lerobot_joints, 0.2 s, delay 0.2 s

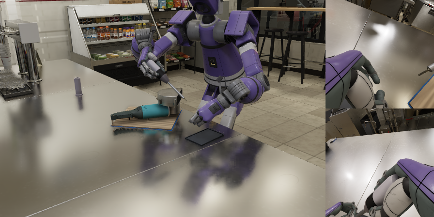R joints 90 13 -38 86 53 -76 73, 618 74 272, -13 77 -63, 97 -4 -25, 29, tips 15 22 124, 23 66 125, 6 67 126, -10 43 55. L joints 59 32 -5 75 73 -74 18, 597 238 91, -11 -77 -63, -98 -2 19, 7, tips 17 -31 107, 18 -63 108, 6 -43 74, -10 -40 66. Torso joints 389. Base. Camera 1578 892 572, -72 -60 -34, -63 77 -2
{"right_j1.pos": 89.7, "right_j2.pos": 12.6, "right_j3.pos": -38.3, "right_j4.pos": 86.2, "right_j5.pos": 53.3, "right_j6.pos": -76.5, "right_j7.pos": 72.8, "right_grip.pos": 31, "right_thumb_x.pos": 14.9, "right_thumb_y.pos": 22.1, "right_thumb_z.pos": 124.3, "right_index_x.pos": 23.2, "right_index_y.pos": 65.9, "right_index_z.pos": 125.3, "right_middle_x.pos": 6.3, "right_middle_y.pos": 66.8, "right_middle_z.pos": 125.8, "right_ring_x.pos": -10.0, "right_ring_y.pos": 43.1, "right_ring_z.pos": 55.5, "left_j1.pos": 59.2, "left_j2.pos": 32.2, "left_j3.pos": -4.7, "left_j4.pos": 74.9, "left_j5.pos": 72.6, "left_j6.pos": -73.6, "left_j7.pos": 17.9, "left_grip.pos": 7, "left_thumb_x.pos": 17.4, "left_thumb_y.pos": -31.2, "left_thumb_z.pos": 106.6, "left_index_x.pos": 17.7, "left_index_y.pos": -62.5, "left_index_z.pos": 108.0, "left_middle_x.pos": 6.4, "left_middle_y.pos": -43.4, "left_middle_z.pos": 73.8, "left_ring_x.pos": -9.7, "left_ring_y.pos": -40.0, "left_ring_z.pos": 66.2, "t1.pos": 389.5, "forward.pos": 0.0, "left.pos": 0.0, "turn_left.pos": 0.0}

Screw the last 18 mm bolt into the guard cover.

{"right_j1.pos": 91.6, "right_j2.pos": 18.4, "right_j3.pos": -36.7, "right_j4.pos": 93.5, "right_j5.pos": 69.0, "right_j6.pos": -79.7, "right_j7.pos": 49.0, "right_grip.pos": 15, "right_thumb_x.pos": 18.6, "right_thumb_y.pos": 53.0, "right_thumb_z.pos": 114.4, "right_index_x.pos": 21.1, "right_index_y.pos": 49.9, "right_index_z.pos": 120.2, "right_middle_x.pos": 5.9, "right_middle_y.pos": 51.7, "right_middle_z.pos": 119.7, "right_ring_x.pos": -10.0, "right_ring_y.pos": 42.9, "right_ring_z.pos": 55.6, "left_j1.pos": 59.1, "left_j2.pos": 36.8, "left_j3.pos": -6.3, "left_j4.pos": 89.4, "left_j5.pos": 66.4, "left_j6.pos": -78.8, "left_j7.pos": 23.4, "left_grip.pos": 7, "left_thumb_x.pos": 17.3, "left_thumb_y.pos": -30.4, "left_thumb_z.pos": 106.7, "left_index_x.pos": 18.1, "left_index_y.pos": -62.0, "left_index_z.pos": 108.1, "left_middle_x.pos": 6.4, "left_middle_y.pos": -43.7, "left_middle_z.pos": 73.5, "left_ring_x.pos": -9.7, "left_ring_y.pos": -39.9, "left_ring_z.pos": 66.2, "t1.pos": 389.7, "forward.pos": 0.0, "left.pos": 0.0, "turn_left.pos": 0.0}
